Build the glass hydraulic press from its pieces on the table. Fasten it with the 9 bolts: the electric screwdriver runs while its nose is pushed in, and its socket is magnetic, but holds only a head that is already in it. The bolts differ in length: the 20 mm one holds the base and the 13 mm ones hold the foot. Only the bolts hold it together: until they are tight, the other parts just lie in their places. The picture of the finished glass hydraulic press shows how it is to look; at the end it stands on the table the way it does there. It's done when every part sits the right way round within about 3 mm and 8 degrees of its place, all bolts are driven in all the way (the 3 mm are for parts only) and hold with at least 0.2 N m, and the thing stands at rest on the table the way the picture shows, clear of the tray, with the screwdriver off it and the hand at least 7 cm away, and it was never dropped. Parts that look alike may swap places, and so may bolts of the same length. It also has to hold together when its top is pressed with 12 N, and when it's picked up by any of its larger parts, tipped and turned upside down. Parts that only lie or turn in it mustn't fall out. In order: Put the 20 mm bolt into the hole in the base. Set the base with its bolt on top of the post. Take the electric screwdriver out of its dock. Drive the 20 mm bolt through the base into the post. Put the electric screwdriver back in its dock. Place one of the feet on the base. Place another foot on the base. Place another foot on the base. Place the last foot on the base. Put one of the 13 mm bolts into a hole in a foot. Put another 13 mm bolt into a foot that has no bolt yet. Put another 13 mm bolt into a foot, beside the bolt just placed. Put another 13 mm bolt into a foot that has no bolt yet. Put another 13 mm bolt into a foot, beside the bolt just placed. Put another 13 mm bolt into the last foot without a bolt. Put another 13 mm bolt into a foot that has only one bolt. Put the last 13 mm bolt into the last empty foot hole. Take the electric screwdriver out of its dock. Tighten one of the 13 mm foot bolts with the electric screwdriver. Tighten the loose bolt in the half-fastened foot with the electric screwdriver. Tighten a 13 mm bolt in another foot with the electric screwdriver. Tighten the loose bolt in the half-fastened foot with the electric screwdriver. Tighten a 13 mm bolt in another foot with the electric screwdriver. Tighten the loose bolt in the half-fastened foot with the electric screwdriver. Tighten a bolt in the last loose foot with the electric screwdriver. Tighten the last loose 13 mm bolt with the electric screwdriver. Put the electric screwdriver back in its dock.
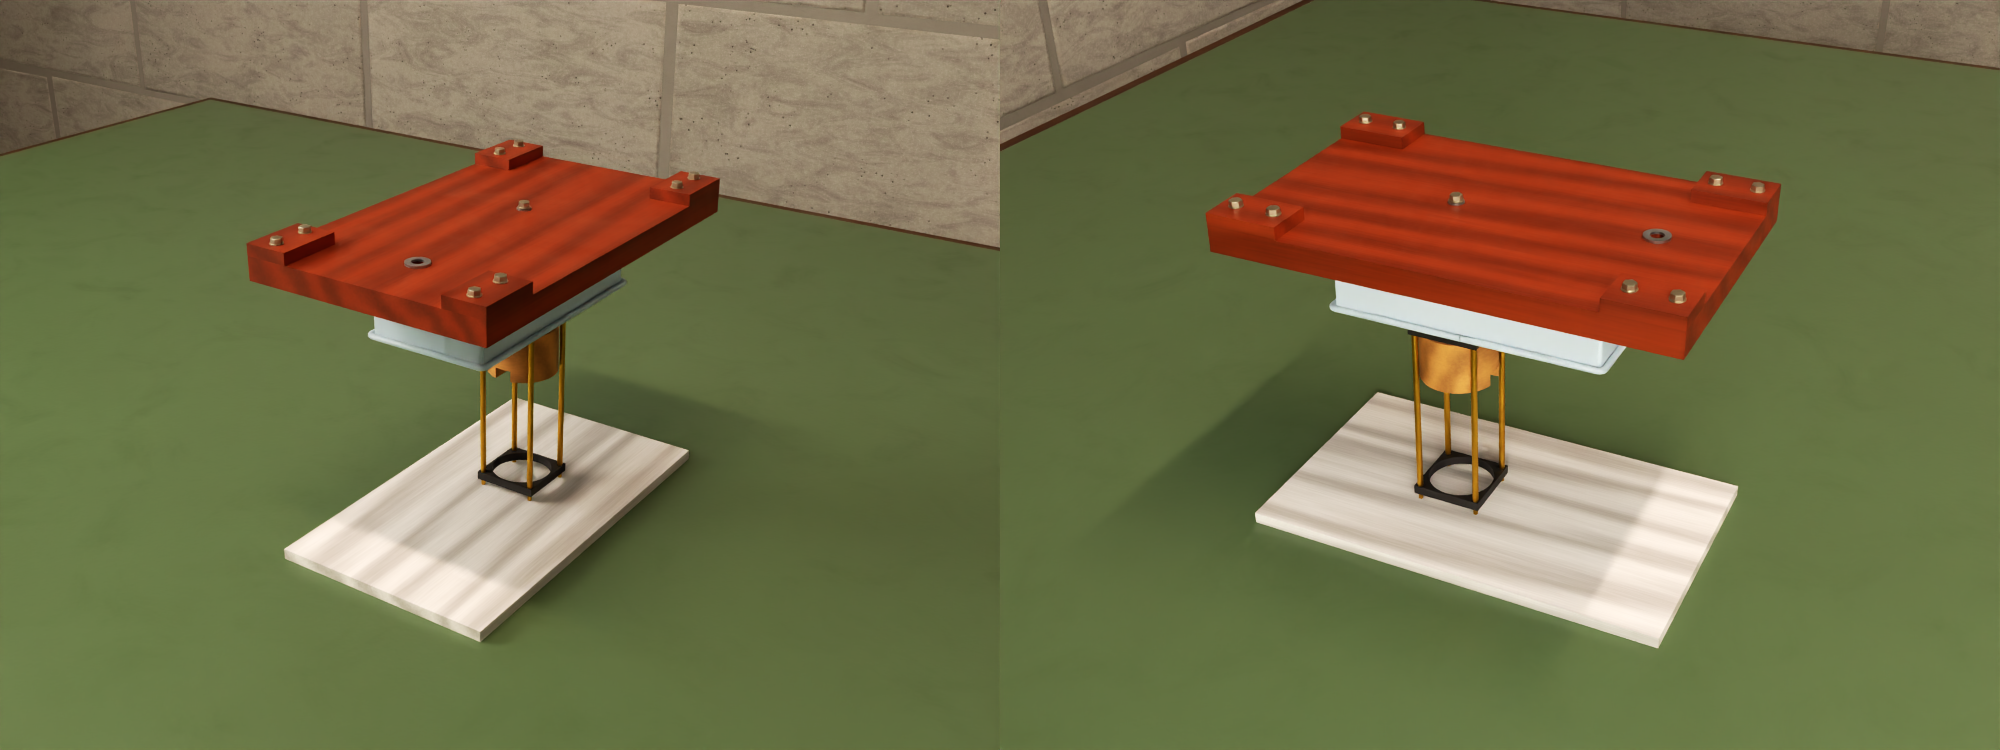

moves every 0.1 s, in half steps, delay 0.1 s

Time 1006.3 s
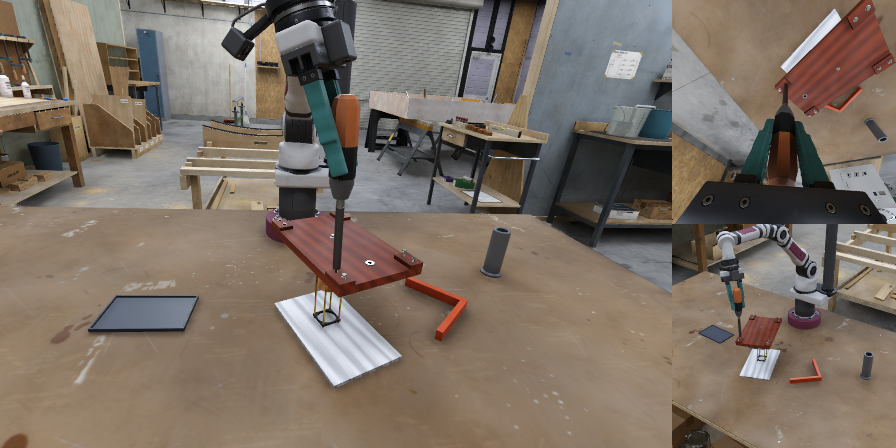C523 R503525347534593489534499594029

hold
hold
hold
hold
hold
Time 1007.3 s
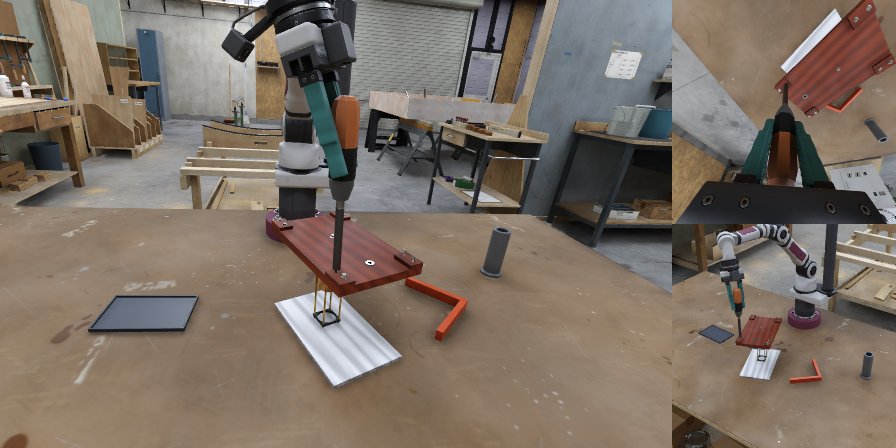C523 R503525347534593488534499594029

R499506498
hold
hold
hold
hold
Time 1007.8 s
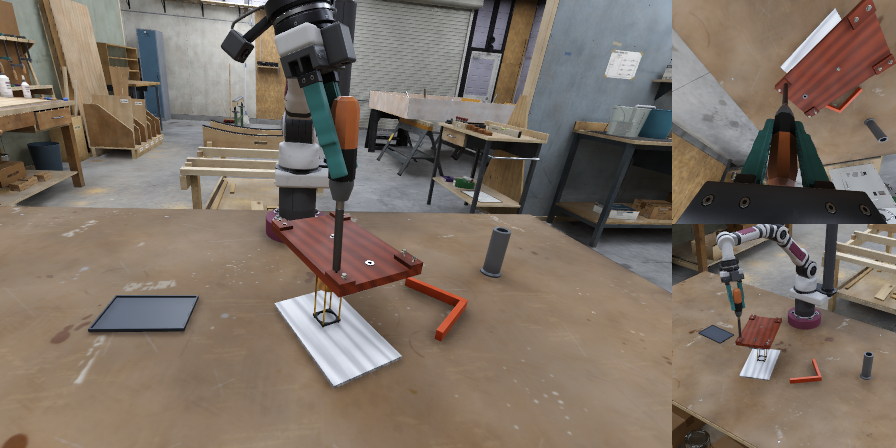C523 R503525347534593489534499594029

R500508500
hold
hold
hold
hold
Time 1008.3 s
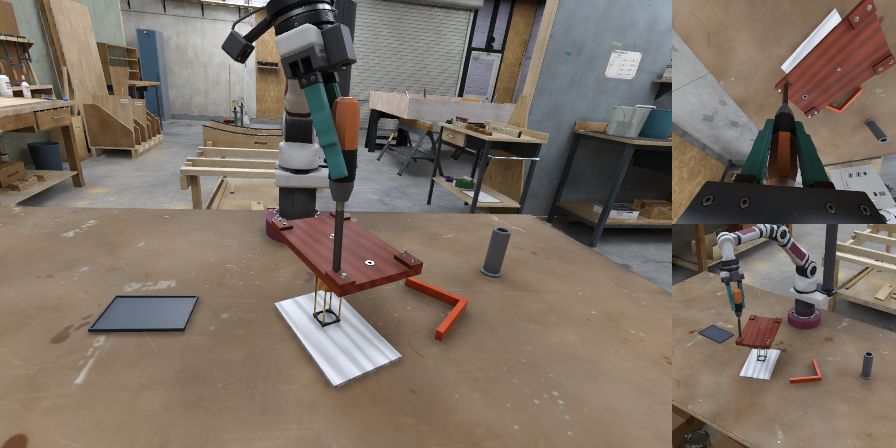C523 R503525347534593489534499594029

hold
R500508500
hold
hold
hold
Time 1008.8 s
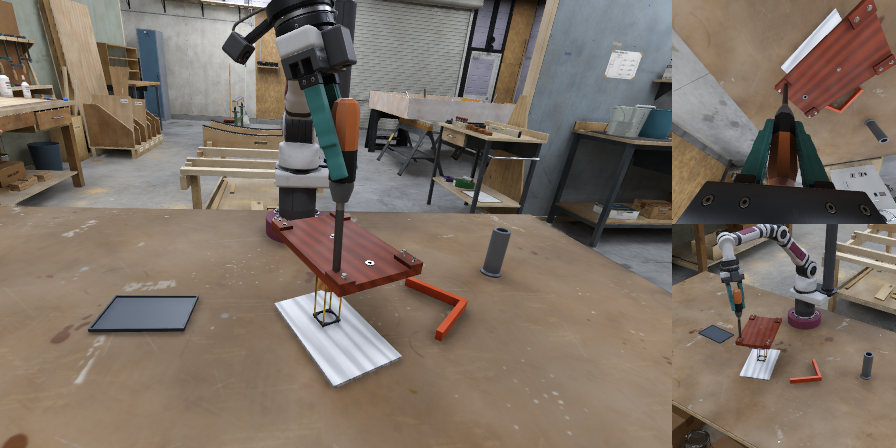C523 R503526347534593489534499594029

hold
R498508499
hold
hold
hold
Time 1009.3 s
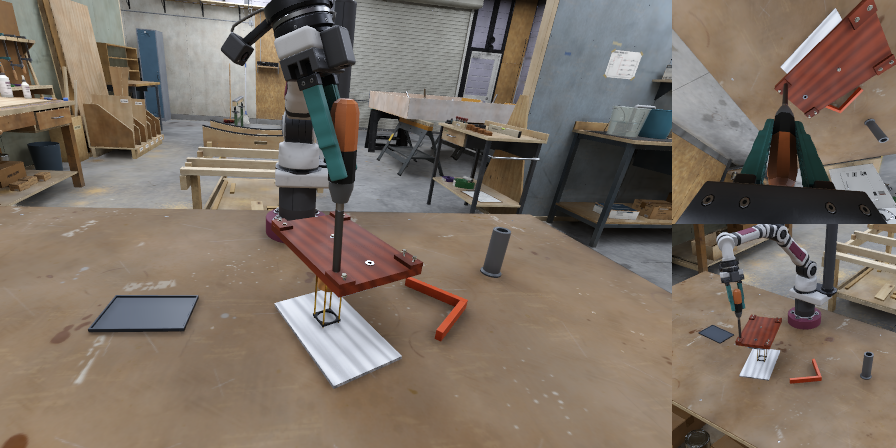C523 R503526347534593489534499594029

hold
hold
R500508500
hold
hold
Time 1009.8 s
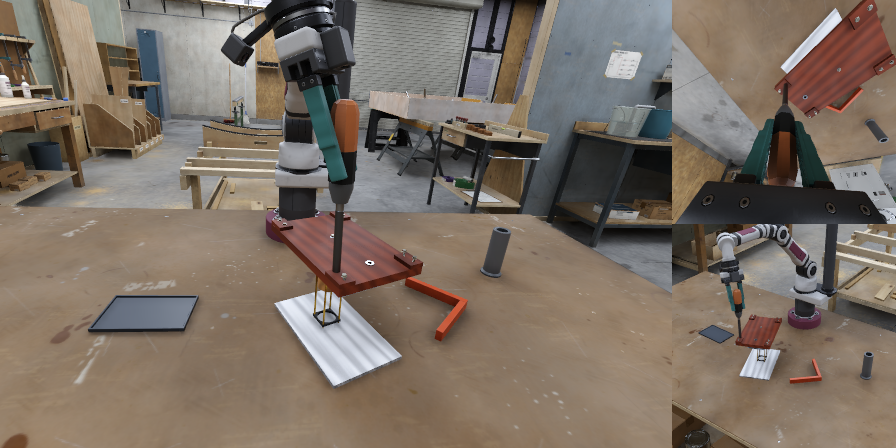C523 R503526347534593489534499594029

hold
hold
hold
hold
hold
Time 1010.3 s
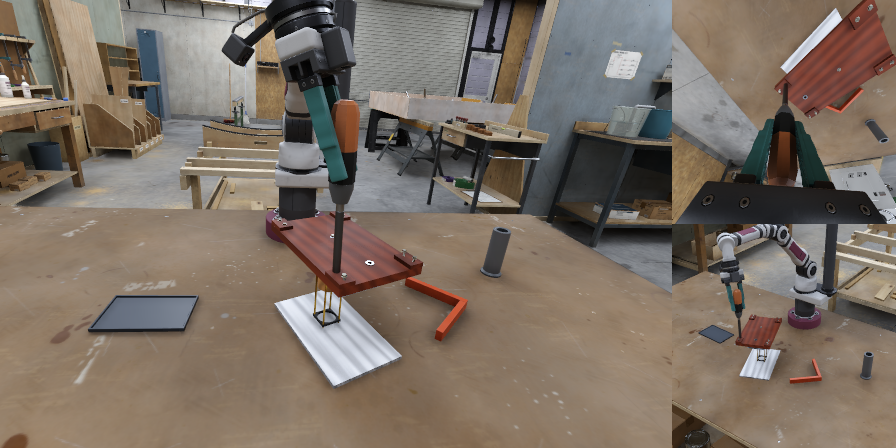C523 R503526347534593488534499594029

R499508498
hold
hold
hold
hold
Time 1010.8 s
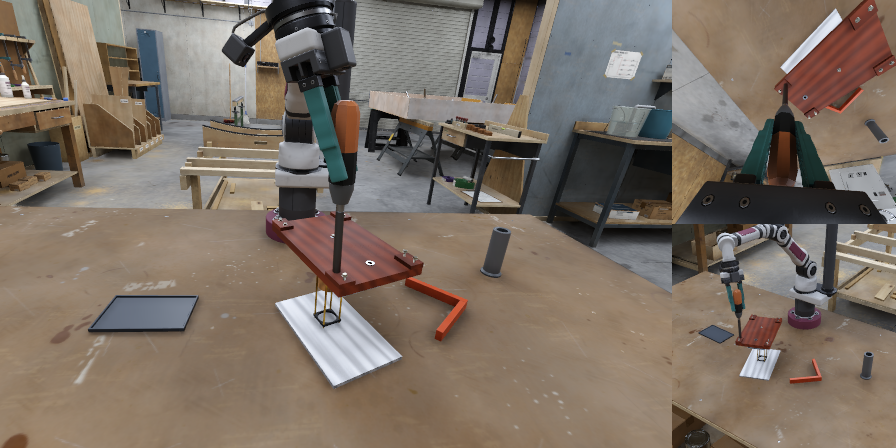C523 R503526347534593489534499594029

hold
hold
hold
hold
hold
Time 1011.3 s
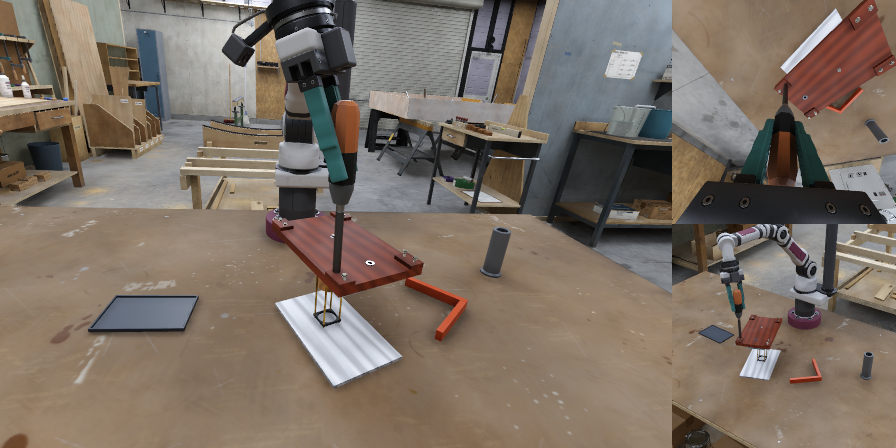C523 R503526347534593489534499594029

hold
R499502498
R499500498
R499500496
R499500496
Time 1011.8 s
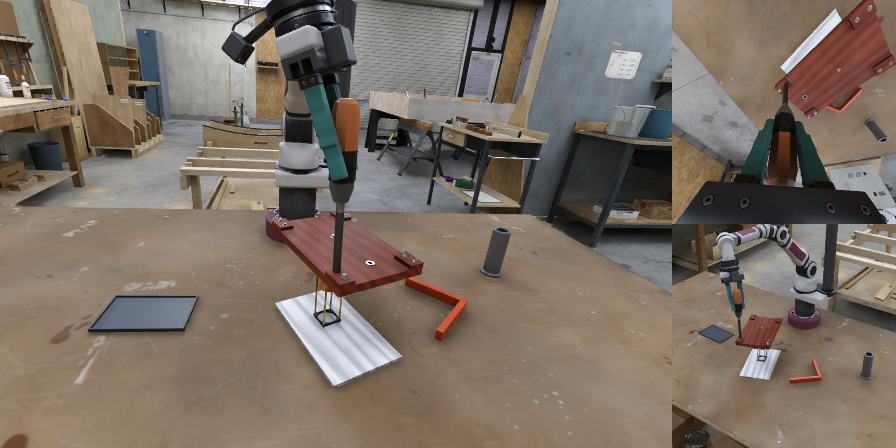C523 R503526347534593489534499594029

hold
R499500496
hold
R501498498
hold
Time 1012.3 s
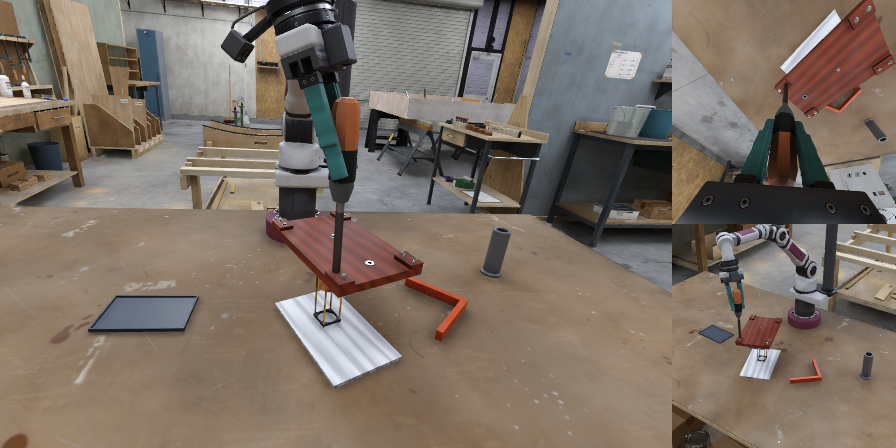C523 R503525347534594490534498594029

R499496496
R499496496
hold
R501494498
R499492498
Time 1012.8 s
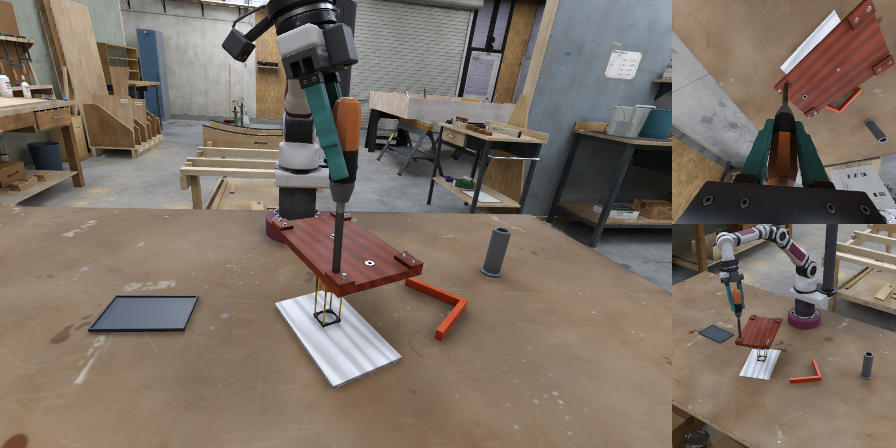C523 R503525347533594490534498594029

R499490498
R499490498
R500490500
R500492500
hold
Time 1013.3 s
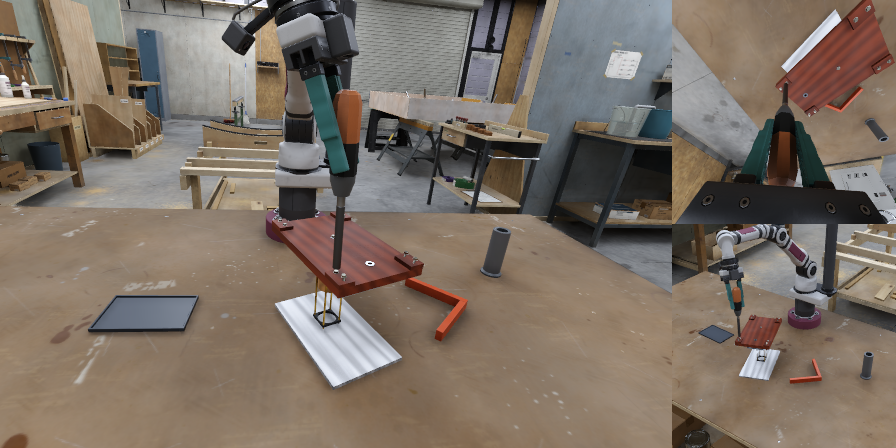C523 R503523346533594489534499594029

hold
hold
hold
hold
hold
